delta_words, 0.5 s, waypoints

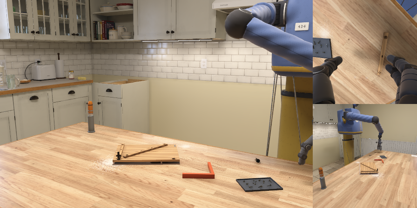R 642 434 1049, -14 99 -1, 98 14 10, 125, tips 0 -76 177, 15 72 178, -15 72 178. Base. Camera 523, 0 19 98, 100 0 0

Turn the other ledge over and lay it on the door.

R right 53 down 30 away 7 tipaway 1 cw 1 tipright 8 close 33t500514500i500478500m500479500 B500500500
